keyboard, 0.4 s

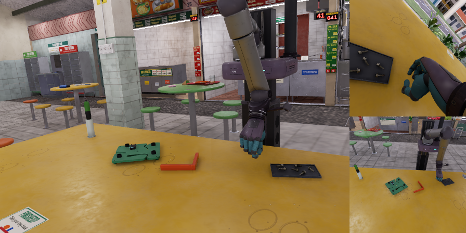R 265 383 928, 0 100 0, -54 0 -84, 6, tips 18 32 106, 18 63 108, 6 43 74, -10 40 66, -21 40 59. Base. Camera 421, -2 22 98, 100 8 0

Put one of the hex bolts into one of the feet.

> d31 f3 s23 i1 q2 j2
